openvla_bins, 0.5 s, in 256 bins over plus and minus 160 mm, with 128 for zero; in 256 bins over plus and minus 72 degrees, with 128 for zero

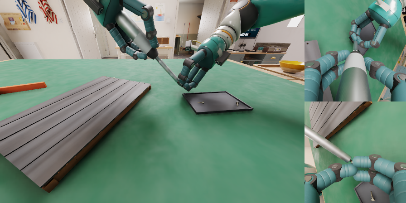R 79 -45 283, -66 75 5, 39 29 87, 0, tips 0 -6 128, 12 5 130, -12 4 130. L -11 -128 241, 69 63 35, 60 -23 -77, 19, tips 0 20 145, 12 -16 147, -12 -15 146. Base. Camera 158, 0 -84 -54

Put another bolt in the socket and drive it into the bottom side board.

128 128 128 128 128 128 19 128 120 130 128 135 129 128 135 129 128 128 128 128 128 128 8 128 128 128 128 128 128 128 128 128 128 128 128
